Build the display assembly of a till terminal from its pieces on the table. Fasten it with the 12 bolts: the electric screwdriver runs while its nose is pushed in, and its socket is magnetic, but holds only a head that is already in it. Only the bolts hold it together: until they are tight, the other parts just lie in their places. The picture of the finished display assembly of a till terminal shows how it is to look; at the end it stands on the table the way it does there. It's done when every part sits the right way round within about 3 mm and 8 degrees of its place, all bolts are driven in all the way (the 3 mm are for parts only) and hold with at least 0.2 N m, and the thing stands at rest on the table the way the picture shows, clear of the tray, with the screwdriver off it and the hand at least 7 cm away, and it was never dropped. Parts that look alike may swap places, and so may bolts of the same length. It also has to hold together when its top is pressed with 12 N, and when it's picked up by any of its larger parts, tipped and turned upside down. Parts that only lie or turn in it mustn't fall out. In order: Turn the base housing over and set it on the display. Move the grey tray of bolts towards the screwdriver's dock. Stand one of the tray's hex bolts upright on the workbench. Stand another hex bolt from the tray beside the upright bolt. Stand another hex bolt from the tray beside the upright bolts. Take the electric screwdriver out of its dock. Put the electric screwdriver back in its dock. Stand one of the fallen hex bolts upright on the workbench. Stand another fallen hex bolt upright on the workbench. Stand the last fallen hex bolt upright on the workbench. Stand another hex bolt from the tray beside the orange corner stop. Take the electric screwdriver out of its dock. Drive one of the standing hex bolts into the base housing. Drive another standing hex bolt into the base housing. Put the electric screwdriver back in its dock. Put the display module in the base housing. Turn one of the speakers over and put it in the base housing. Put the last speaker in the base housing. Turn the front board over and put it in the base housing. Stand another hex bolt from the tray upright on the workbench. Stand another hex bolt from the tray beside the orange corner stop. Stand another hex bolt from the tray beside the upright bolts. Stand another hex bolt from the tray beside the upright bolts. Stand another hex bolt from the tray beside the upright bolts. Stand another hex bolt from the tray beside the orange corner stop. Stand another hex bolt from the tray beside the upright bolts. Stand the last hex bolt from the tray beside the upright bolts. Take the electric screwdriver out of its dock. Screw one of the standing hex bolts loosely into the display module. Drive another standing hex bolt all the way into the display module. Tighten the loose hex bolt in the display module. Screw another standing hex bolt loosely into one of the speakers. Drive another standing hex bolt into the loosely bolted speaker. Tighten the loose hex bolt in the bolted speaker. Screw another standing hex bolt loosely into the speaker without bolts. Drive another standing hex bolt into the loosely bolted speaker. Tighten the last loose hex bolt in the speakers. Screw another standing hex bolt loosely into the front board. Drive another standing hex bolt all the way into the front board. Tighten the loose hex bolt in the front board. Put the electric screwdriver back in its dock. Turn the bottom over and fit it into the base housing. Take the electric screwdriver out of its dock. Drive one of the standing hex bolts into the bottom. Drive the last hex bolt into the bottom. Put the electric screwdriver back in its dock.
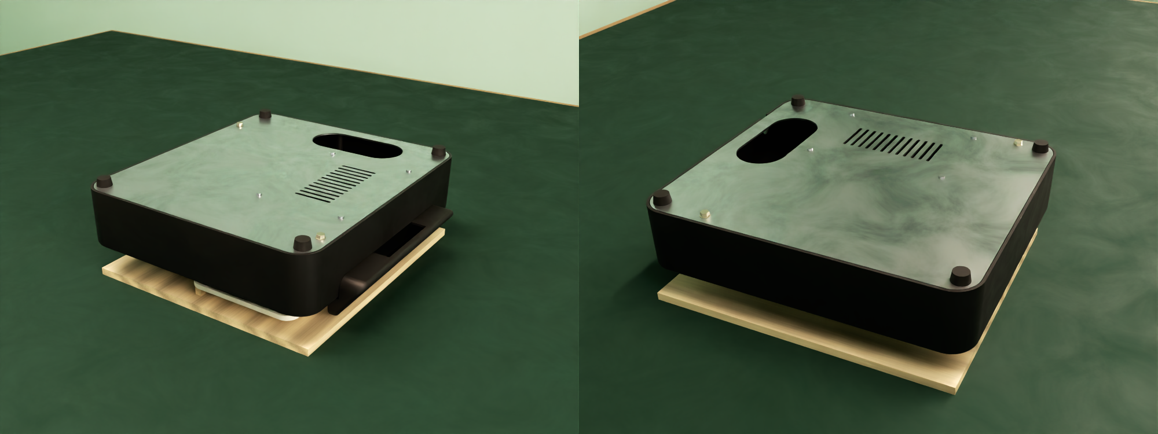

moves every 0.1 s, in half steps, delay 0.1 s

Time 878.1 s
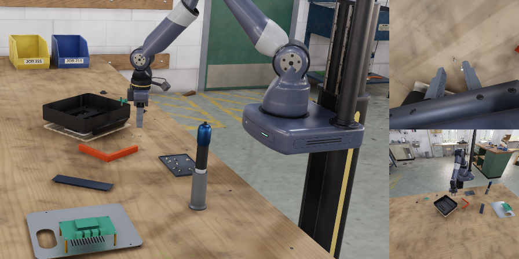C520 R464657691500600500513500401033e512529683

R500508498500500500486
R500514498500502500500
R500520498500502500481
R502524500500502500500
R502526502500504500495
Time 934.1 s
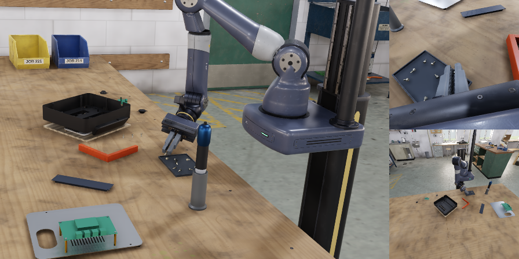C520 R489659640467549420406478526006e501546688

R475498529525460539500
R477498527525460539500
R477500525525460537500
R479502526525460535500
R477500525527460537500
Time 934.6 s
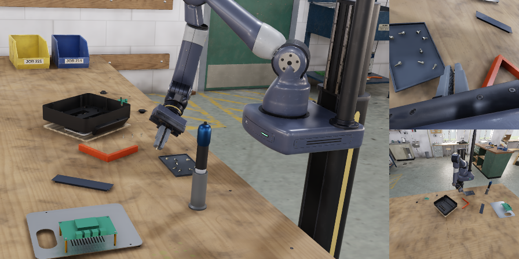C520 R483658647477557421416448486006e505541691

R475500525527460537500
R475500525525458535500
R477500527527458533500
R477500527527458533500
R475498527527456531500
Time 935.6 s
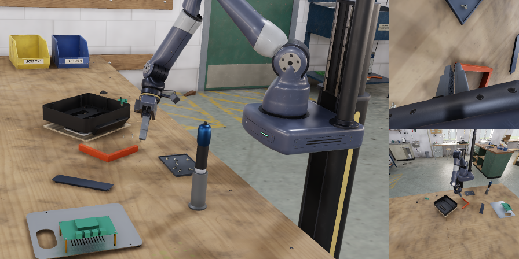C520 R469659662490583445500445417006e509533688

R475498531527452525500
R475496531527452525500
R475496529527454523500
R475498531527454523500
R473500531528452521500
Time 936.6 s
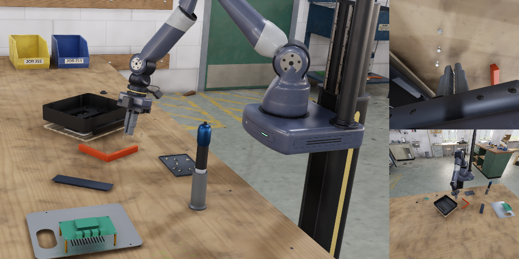C520 R456662678485597480579499439006e509532683

R500514502
hold
hold
R502500500
R502500500
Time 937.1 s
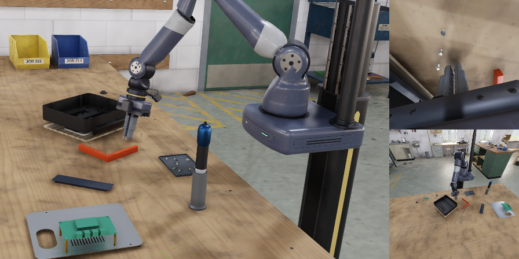C520 R456664678485597480580500440006e507534684

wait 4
R502500500
R502504500
R502506500
R500506500
R500504500
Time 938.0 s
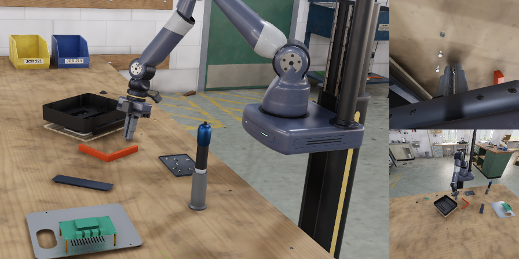C520 R456665678485597480580500440006e507535684

R502504502
R502498500
hold
hold
R500500500
hold
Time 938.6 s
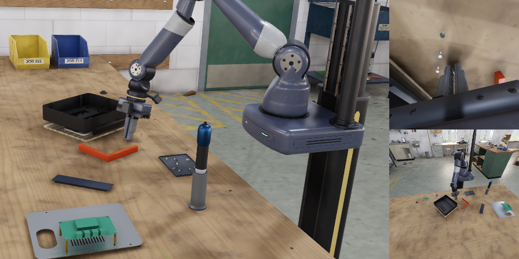C520 R456666678485597480580500440006e507536684

hold
hold
hold
hold
hold
hold
hold
hold
hold
R502498500500500500505
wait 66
R500496500
R500490502500500502504
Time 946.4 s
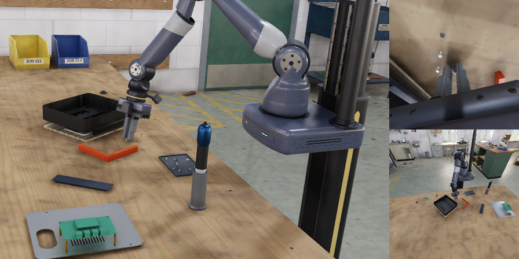C520 R456666678485597480580500440011e507536684

R504480494500498500500
R510470482500496498503
R521462464500492496500
R531458445500488492505
R540456431500484490500
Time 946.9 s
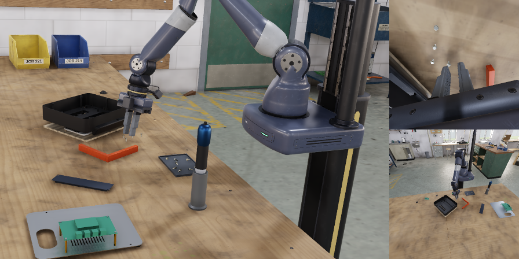C520 R458660674487597480582499443017e510531681

R548456423500480490504
R550456421500478490500
R548460423500478492505
R548460423502478492500
R546460421504476492505
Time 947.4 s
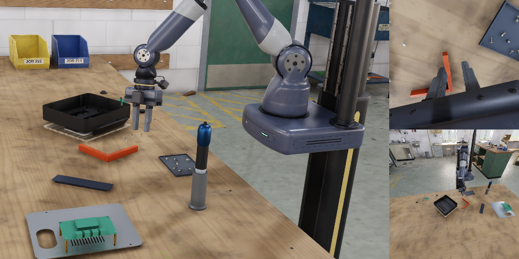C520 R470648654499598480591492459031e518521669

R546458419504474494500
R548456419502474496505
R548454421504476496500
R546454423504476498505
R542456427504474500500
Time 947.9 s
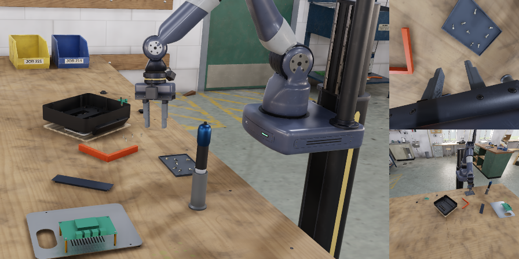C520 R483636631508599485597489481041e529513656

R542458427504474500505
R544456423504474500500
R548454419504474502505
R546454419504476504500
R540454421504476504505
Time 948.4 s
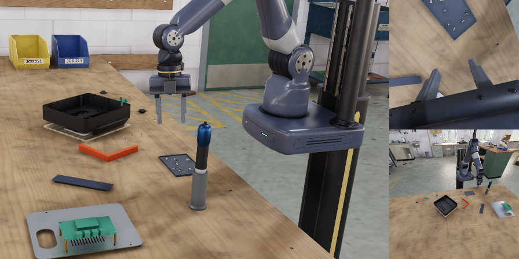C520 R495624609510599492599490505056e541508647

R538454421504476504500
R540458421504478506505
R542462417502478506500
R542462417502478506503
R542464425502482508500
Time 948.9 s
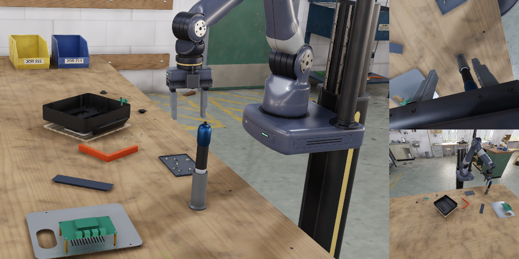C520 R506612586506600498596495527066e551507639

R538466437500486508500
R529472453500490504500
R519484470500492502500
R510494486
R502498498498500500504
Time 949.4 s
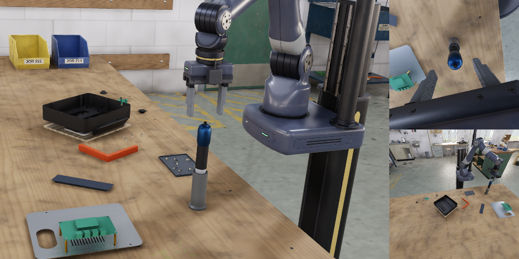C520 R515604570500600500592500539069e556508634

R500500502498500500500
hold
R500498504500500500497
R500498504
hold
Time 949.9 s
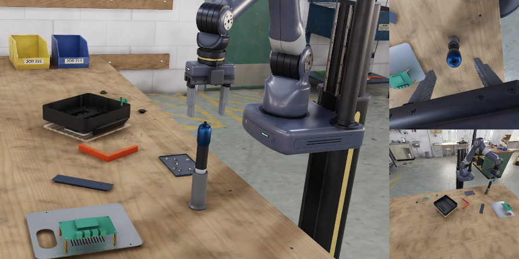C520 R515604570500600500592500539071e556508633

hold
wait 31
R500498502500500500497
R502504502
R502514504500500500493
R502526504
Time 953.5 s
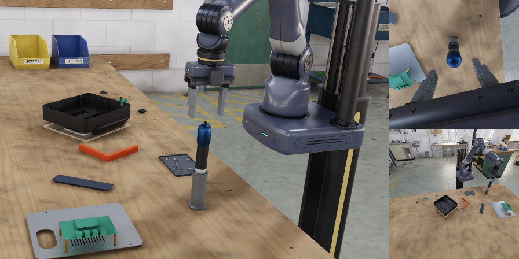C520 R515605570500600500592500539063e556508633

R500538504500500500496
R500548502
R500552502
R500550502
R502550504
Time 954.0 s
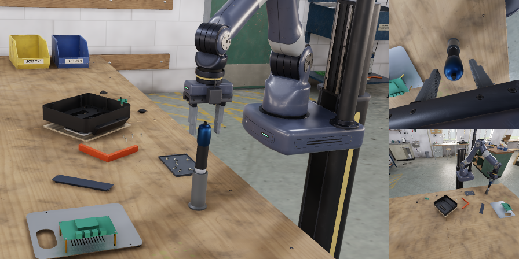C520 R515618570500600500592500539056e553511629

R502546504
R502540502
R500528502
R500518502
R498508502
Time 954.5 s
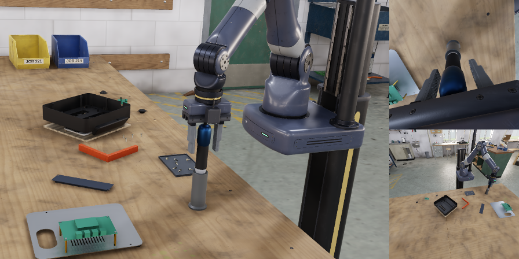C520 R515629570500600500592500539056e550515625

hold
R500498502
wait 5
R500498502498500500460
R500498502498500500460
R500498504500500500460
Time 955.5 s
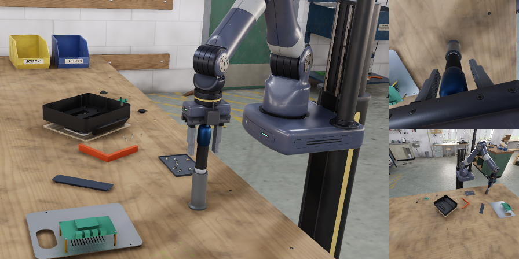C520 R515629570500600500592500539053e550516624

R502498504500500500460
R502498502500500500465
hold
hold
hold
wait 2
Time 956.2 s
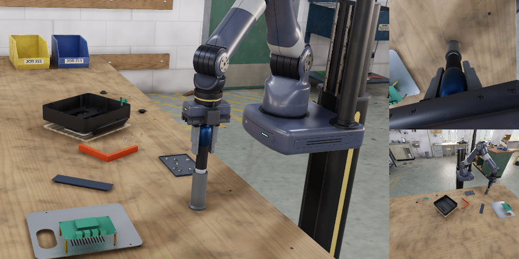C520 R515629570500600500592500539034e550516624

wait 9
R500496502
R502488502
R502476502
R502460500
R502446500
R500436502
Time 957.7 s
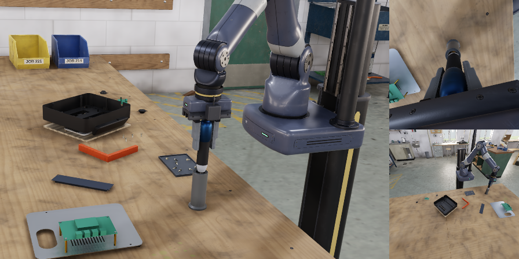C520 R515625570500600500592500539034e551514626

R498430504
R500430504
R502432504
R502442502
R500454502
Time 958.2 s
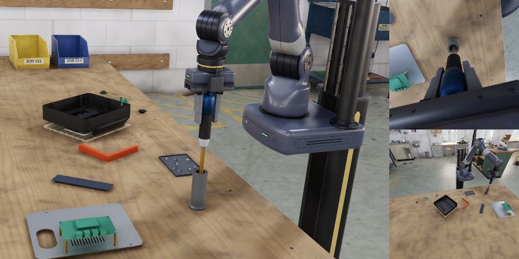C520 R515607570500600500592500539034e556508633

R498468502
R498478502
hold
hold
hold
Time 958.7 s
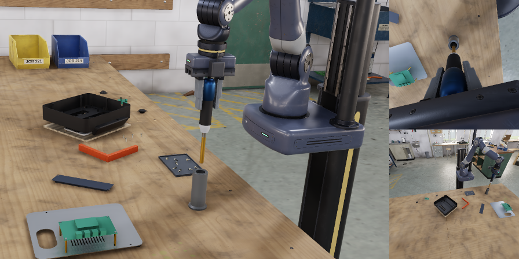C520 R515600570500600500592500539034e557507635

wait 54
R500496504
R496496510500502500500
R492498520500508500500
R481500538500514502500
R469504555500522502500
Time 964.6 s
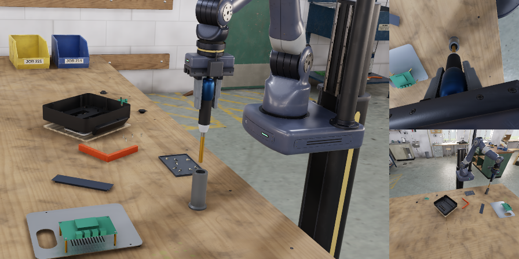C520 R514600571500600500593500537034e557507636

R460506571500528500500
R456508579498532500500
R452514583498536500500
R450520583500536500500
R450520583502534500500
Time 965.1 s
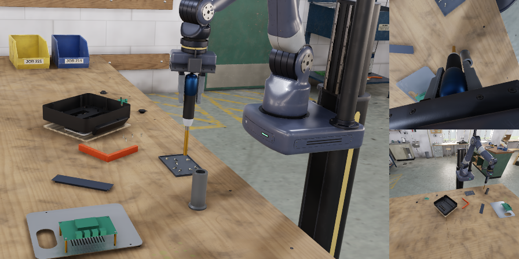C520 R503603590500600499600501510034e555504645

R450518585502534500500
R452516587500536500500
R452518589500536500500
R452516585500534502500
R452514581500534502500
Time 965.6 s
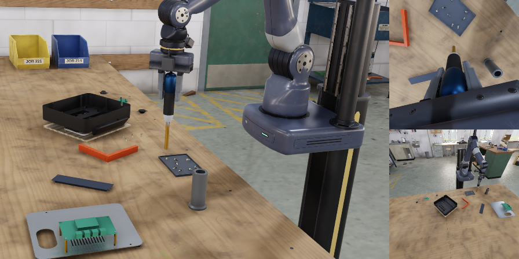C520 R489609613500600499597500476034e549504652

R452514581500534500500
R452516581500534500500
R452516583500536500500
R454514587502536500500
R456512587502534502500
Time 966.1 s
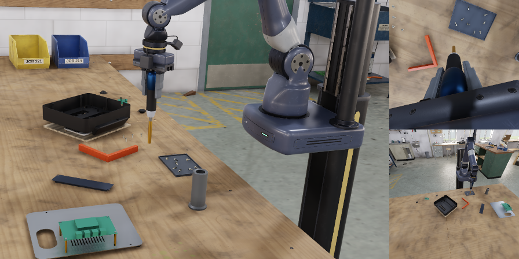C520 R477614634499600499586500448034e541506659

R454514585500534502500
R454514581500536502500
R456514579500536500500
R456514579500534500500
R452516583500532502500
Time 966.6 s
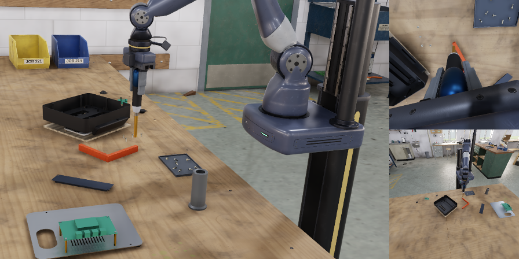C520 R463619659499600499561500420034e531510667

R458518573502528502500
R469516555502522500500
R481514532500514500500
R492512516
R500506506500502502500
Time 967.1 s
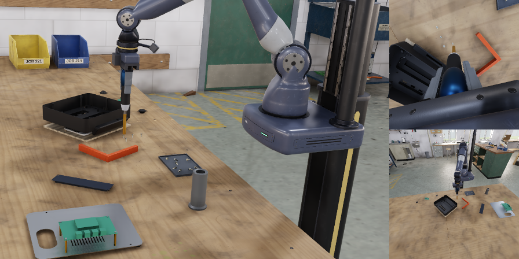C520 R453624676499600499540500409034e523517674

hold
hold
hold
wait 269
R500496500500498500500
R500496500500492500500
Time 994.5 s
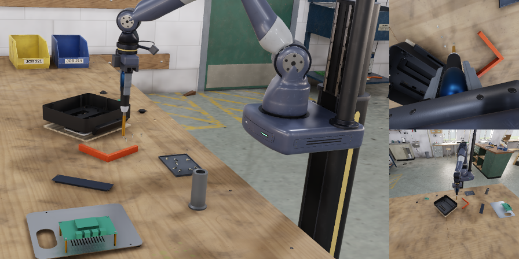C520 R453625677498600500540500408034e522517675

R502498500500484500500
R502498500500474500500
R502496498500472500500
R504496498500476500500
R504496498500482500500
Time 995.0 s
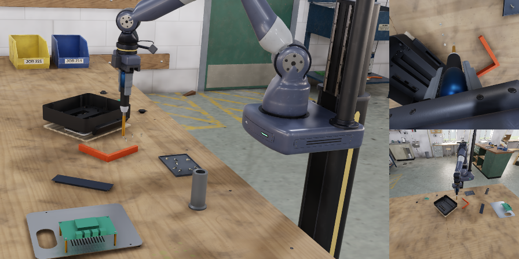C520 R452625676498600499555500416034e522517675

R502498500
R502498500500498500500
hold
R502496502
hold
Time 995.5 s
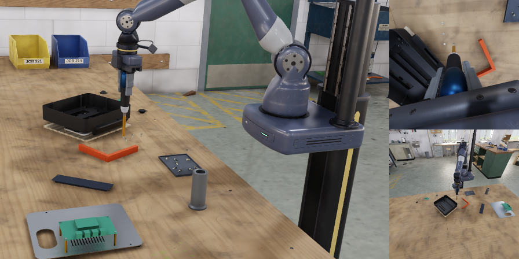C520 R453625676498600499562500421034e522517674

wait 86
R504498500
R508500500
R510500502
R512500504
R510502504
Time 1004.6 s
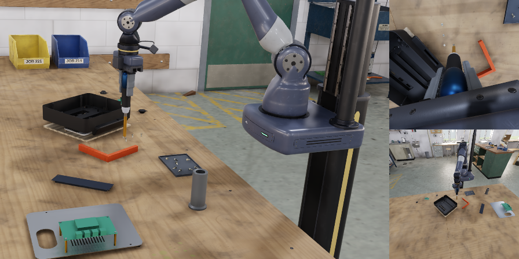C520 R454626676498600499562500421034e523517675

hold
R502500500
R502500500
hold
hold
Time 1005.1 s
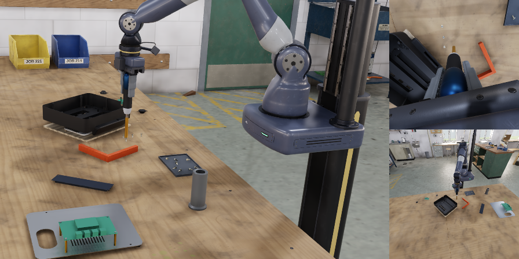C520 R455627677498600499562500421034e523517675

R502498500
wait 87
R502496502
hold
hold
hold
hold
hold
hold
hold
hold
hold
hold
hold
hold
hold
hold
hold
hold
hold
hold
hold
hold
hold
hold
hold
hold
hold
hold
hold
hold
hold
hold
hold
hold
hold
hold
hold
hold
hold
hold
hold
hold
hold
hold
hold
hold
hold
hold
hold
hold
hold
hold
hold
hold
hold
R500496500
R498496498
hold
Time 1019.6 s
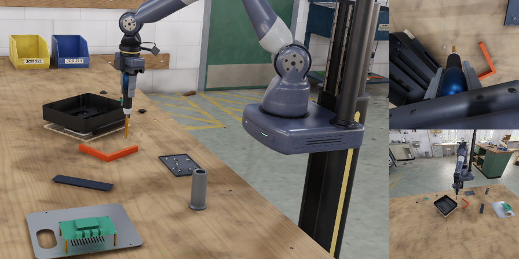C520 R455627677498600499562500421034e523517675

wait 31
R504496502
hold
hold
R502498500
hold
hold
hold
hold
hold
hold
hold
hold
hold
hold
hold
hold
hold
hold
hold
hold
hold
hold
hold
hold
hold
hold
R502500500
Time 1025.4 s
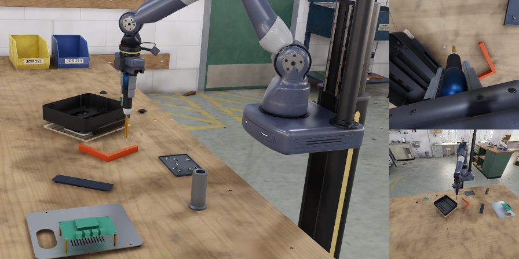C520 R455627677498600499562500421034e523517675

hold
R502500500
hold
hold
hold
